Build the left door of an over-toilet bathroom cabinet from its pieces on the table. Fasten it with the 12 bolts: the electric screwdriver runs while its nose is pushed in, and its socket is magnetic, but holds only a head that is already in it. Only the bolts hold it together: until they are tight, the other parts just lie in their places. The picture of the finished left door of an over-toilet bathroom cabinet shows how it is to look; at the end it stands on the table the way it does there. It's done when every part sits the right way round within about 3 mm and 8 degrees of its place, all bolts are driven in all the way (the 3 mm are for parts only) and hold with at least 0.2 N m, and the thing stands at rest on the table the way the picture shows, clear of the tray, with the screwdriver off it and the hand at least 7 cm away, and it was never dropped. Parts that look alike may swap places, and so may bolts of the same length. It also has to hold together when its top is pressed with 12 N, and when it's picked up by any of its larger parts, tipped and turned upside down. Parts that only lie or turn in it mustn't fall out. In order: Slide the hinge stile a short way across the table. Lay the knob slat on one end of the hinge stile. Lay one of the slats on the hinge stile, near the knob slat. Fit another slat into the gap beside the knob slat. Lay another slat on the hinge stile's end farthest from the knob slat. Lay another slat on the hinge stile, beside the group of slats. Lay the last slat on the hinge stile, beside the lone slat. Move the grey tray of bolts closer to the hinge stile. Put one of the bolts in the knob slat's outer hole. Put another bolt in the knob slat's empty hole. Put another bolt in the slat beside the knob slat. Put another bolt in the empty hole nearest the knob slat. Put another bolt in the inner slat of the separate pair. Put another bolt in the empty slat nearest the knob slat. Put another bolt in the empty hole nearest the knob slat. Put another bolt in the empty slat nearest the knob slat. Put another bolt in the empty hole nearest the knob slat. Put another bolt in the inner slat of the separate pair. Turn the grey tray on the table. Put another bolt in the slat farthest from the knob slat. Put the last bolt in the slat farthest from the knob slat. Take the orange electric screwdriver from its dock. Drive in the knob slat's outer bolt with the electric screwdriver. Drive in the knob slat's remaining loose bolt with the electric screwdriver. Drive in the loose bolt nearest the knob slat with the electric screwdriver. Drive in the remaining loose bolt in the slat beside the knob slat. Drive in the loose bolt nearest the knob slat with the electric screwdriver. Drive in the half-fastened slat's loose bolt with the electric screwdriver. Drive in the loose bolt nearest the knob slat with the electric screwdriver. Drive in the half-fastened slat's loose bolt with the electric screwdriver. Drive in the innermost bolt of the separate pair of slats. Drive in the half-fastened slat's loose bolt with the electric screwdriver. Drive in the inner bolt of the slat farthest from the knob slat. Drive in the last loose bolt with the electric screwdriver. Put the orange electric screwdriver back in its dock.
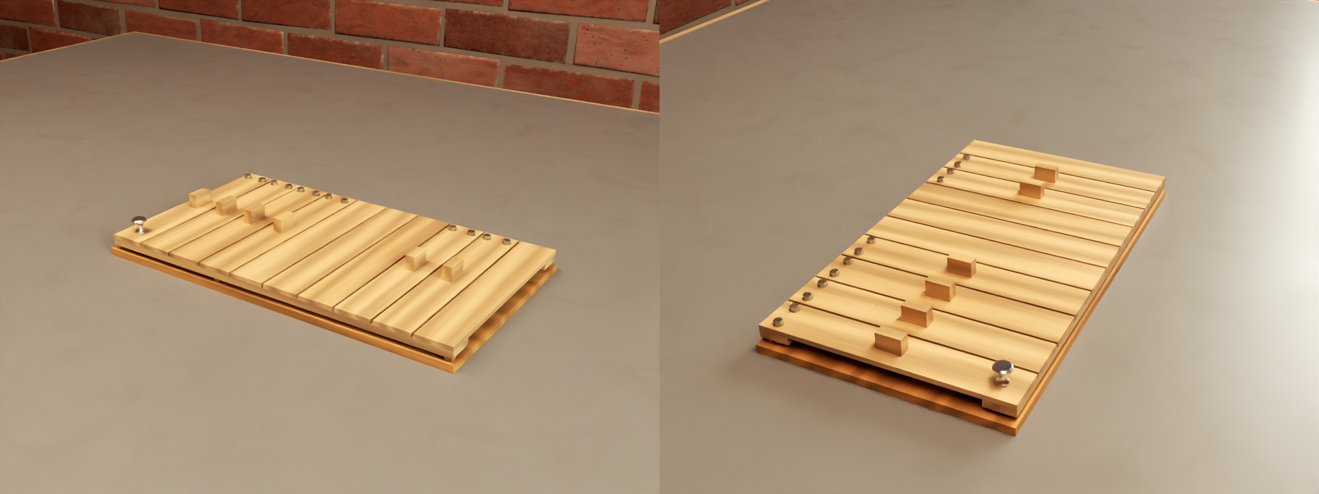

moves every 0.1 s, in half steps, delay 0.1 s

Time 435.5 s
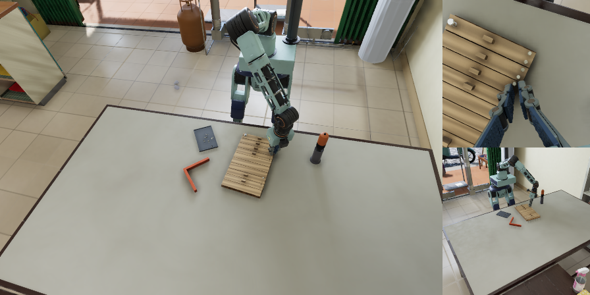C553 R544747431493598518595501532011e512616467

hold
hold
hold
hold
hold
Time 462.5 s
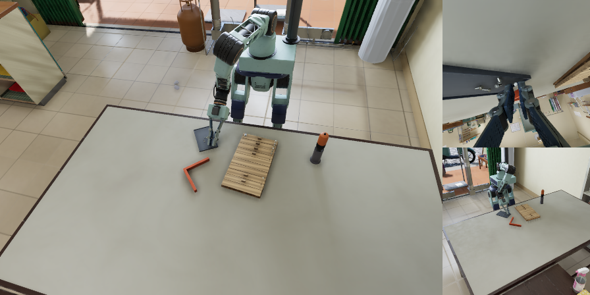C553 R472753450476554420595495468011e498636465

R497504503
R499506502
hold
hold
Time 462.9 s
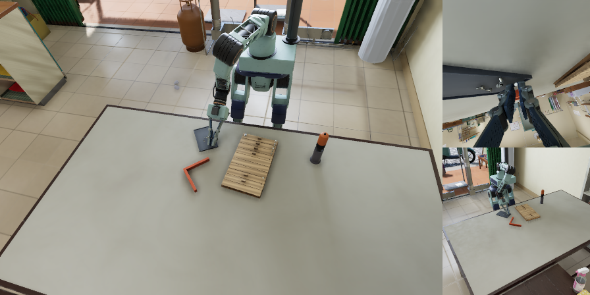C553 R471753450475554419595495468011e498637465

hold
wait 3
R499506502502500500489
hold
R500504502
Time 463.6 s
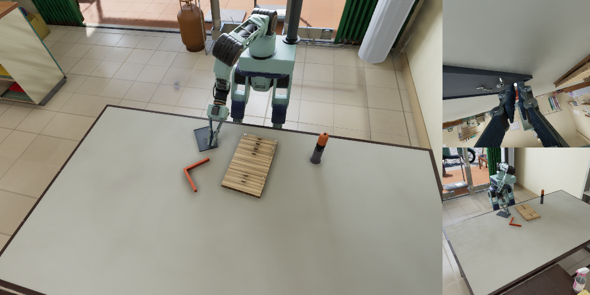C553 R471753450475553419595495468005e498637465

hold
hold
hold
hold
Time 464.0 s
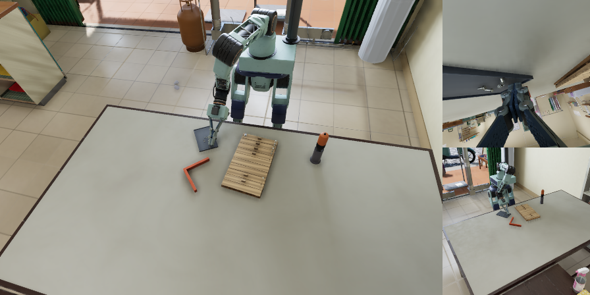C553 R471753451475554419595495468000e498637465

hold
R500500500500500500500
hold
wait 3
R500500500500500500514
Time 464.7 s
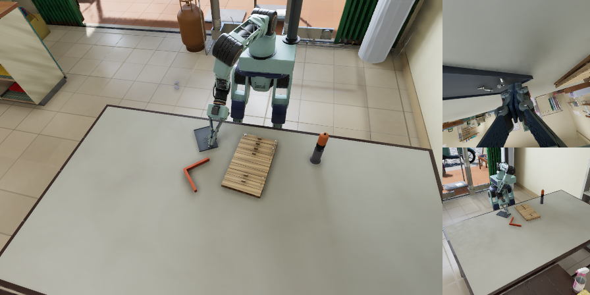C553 R471753451475554419595495468000e498637465

R500500500500500500510
hold
hold
hold
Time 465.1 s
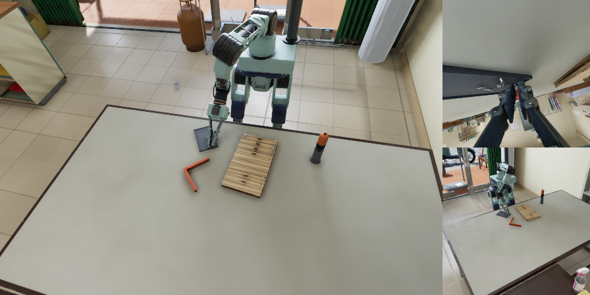C553 R471753451475554419595495468010e498637465

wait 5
R498498500
R498492499504500499500
R500484498510502498500
R501478498515502494500
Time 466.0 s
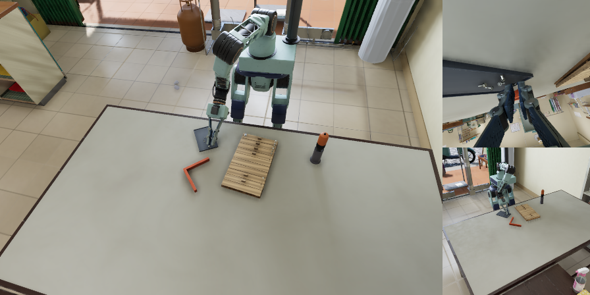C553 R471752451475556421594496467010e498635466

R501474494523502493500
R499472494531504491500
R501474494537506489500
R499478496539506491500
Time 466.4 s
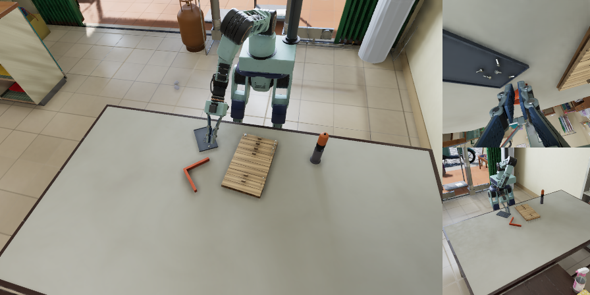C553 R471746450477571433593496464010e507617468

R499482496533504492500
R498486499525502494500
R498492500518502496500
R500494500510502498500
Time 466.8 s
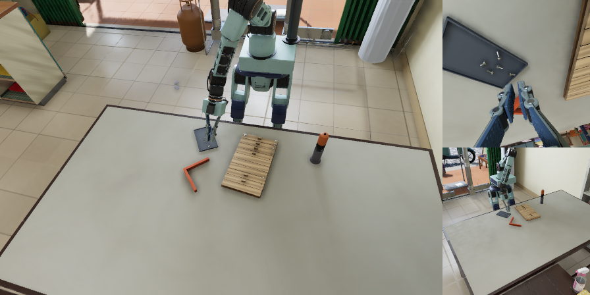C553 R471742449480585452592500461010e515600476

hold
hold
hold
hold
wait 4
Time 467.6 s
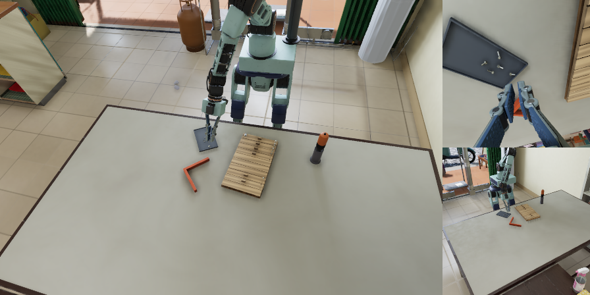C553 R471741450480587454592500461010e515598478

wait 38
R500498500500498500500
R500494500500496500500
R500492500500490500500
R500490500500482500500
R498490499500472500500e480494513
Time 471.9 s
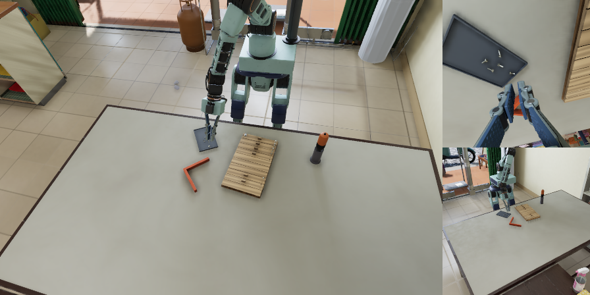C553 R471740450484587453595500468010e513596480

R497490497500464500504
R495494497500456500500
R493496496500448500500
R491500498500446500497
